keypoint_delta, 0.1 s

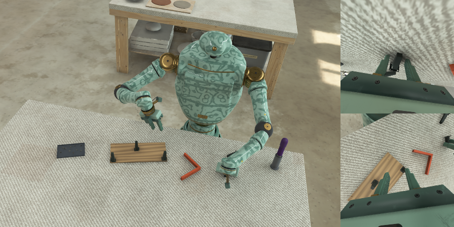R 18 1265 1372, 37 93 3, 82 -31 -47, 42. L 400 1424 1219, 16 84 52, -96 0 30, 42. Base. Camera 1441, 5 65 76, 100 -7 0

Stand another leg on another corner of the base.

R500500500 L500500500533499491468499511
